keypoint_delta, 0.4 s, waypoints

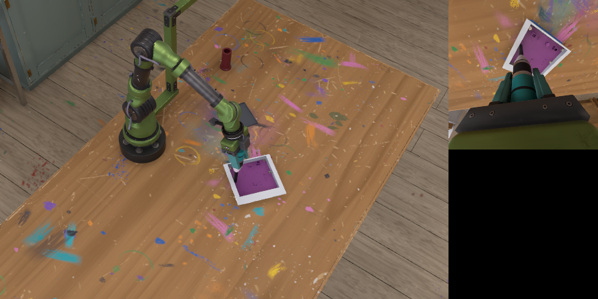R 141 1490 1038, 23 97 -12, 53 -1 85, 41. Camera 1657, 5 81 59, 100 -6 0

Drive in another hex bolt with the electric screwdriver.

R500499500503500508493501492
